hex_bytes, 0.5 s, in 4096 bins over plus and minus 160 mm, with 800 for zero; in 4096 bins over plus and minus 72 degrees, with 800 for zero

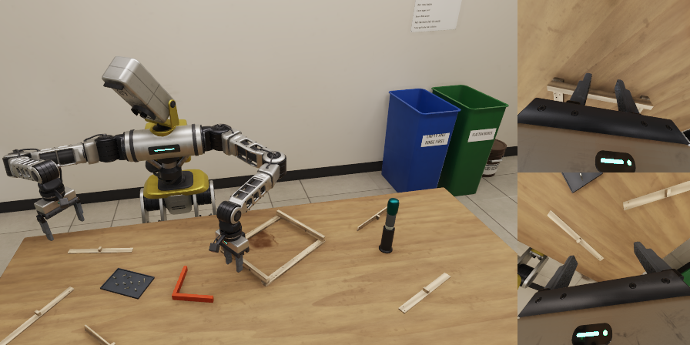R -660 742 974, 0 100 0, -51 0 -86, 103. L -113 874 919, 0 100 0, -69 0 72, 43. Base. Camera 931, -2 50 87, 100 4 0

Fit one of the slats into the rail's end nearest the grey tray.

916BACA527F77FF7EA7398008008008008008009B2800800800
